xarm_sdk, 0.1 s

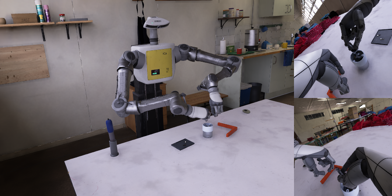R 590 37 894, -40 69 -60, 85 52 4, 0, tips 17 43 133, 17 61 135, 7 49 68, -11 46 60. L 564 131 865, 0 0 -100, -94 34 0, 2, tips 17 -37 123, 19 -64 124, 6 -47 80, -11 -43 71. Base. Camera 1585 -843 1427, -86 42 -29, 46 89 -7
right.set_servo_cartesian([589.9, 36.6, 893.8, 176.2, -52.9, 124.7])
right.set_gripper_position(0)
right.move_thumb(17.4, 42.7, 132.8)
right.move_index(17.3, 61.5, 135.0)
right.move_middle(6.9, 48.6, 67.8)
right.move_ring(-11.1, 46.2, 60.0)
left.set_servo_cartesian([564.2, 130.8, 865.2, 179.8, -0.1, -110.0])
left.set_gripper_position(16)
left.move_thumb(17.4, -37.2, 122.6)
left.move_index(18.7, -64.2, 124.1)
left.move_middle(6.4, -46.6, 79.8)
left.move_ring(-10.8, -43.4, 70.9)
base.move(0.0, 0.0, 0.0)

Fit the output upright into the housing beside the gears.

right.set_servo_cartesian([589.1, 42.3, 888.4, 177.2, -60.1, 117.4])
right.move_thumb(19.3, 55.3, 128.8)
right.move_index(20.3, 47.2, 128.9)
right.move_middle(6.9, 48.1, 68.3)
right.move_ring(-11.1, 46.1, 60.3)
left.set_gripper_position(14)
left.move_thumb(17.1, -37.2, 122.5)
left.move_index(19.0, -63.7, 124.0)
left.move_middle(6.2, -46.7, 80.1)
left.move_ring(-10.8, -43.7, 70.2)
base.move(0.0, 0.2, 0.0)
